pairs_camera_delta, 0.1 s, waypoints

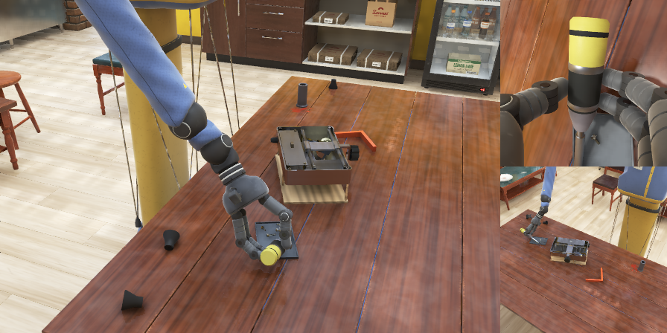R 57 183 1104, 51 86 -7, -81 51 30, 31, tips 0 -26 176, 15 27 178, -15 27 178. Base. Camera 757, 1 -87 -48

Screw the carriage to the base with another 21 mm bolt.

position x=+17 y=+2 z=-3 rotation rx=+0.2 ry=-6.7 rz=-3.7 grip=-14 thumb thumb_x=+0 thumb_y=+20 thumb_z=-7 index index_x=+0 index_y=-16 index_z=-5 middle middle_x=+0 middle_y=-17 middle_z=-6 | base forward=+0 left=+0 turn_left=+0.0
